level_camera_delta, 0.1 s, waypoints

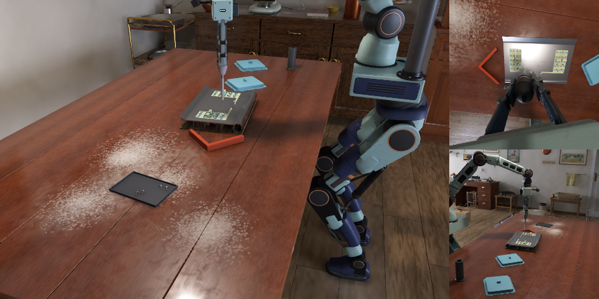R -10 325 1191, 0 100 1, -6 -1 100, 36. Base. Camera 554, 0 49 87, 100 0 0

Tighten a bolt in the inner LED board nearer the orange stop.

R496513479499500501464 B500500500
